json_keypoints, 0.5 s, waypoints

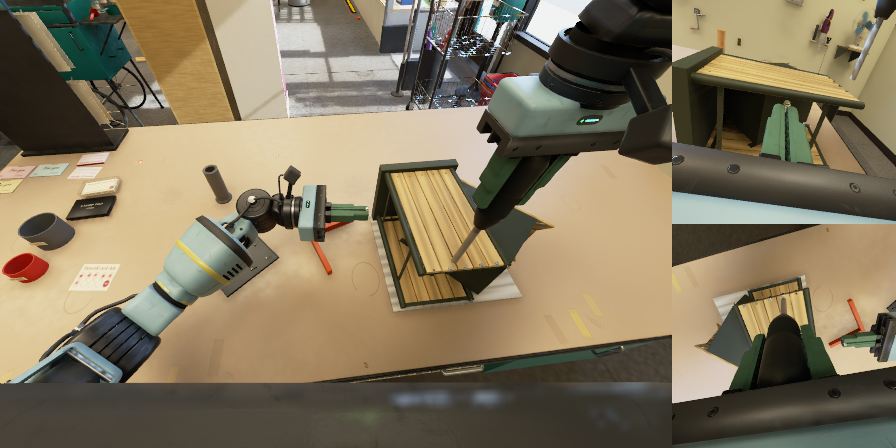R 389 -192 354, 1 1 -100, -11 99 1, 36. L 513 -53 174, -2 -100 0, -100 2 0, 2. Base. Head 0 52. Camera 178 0 569, 62 0 -79, 0 -100 0
{"right": {"points": [387.6, -193.2, 474.3, 392.0, -220.2, 354.1, 385.9, -164.7, 354.4]}, "left": {"points": [516.0, 67.2, 174.1, 502.6, -52.5, 173.9, 524.4, -53.0, 173.9]}, "base": [0.0, 0.0, 0.000], "head": [-0.001, 0.908]}

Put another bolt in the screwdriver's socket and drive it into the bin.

{"right": {"points": [446.9, -135.2, 499.5, 450.6, -157.3, 379.4, 445.6, -111.7, 379.6]}, "left": {"points": [516.1, 67.3, 173.9, 503.7, -52.5, 173.6, 523.7, -52.9, 173.6]}, "base": [0.0, 0.1, 0.000]}
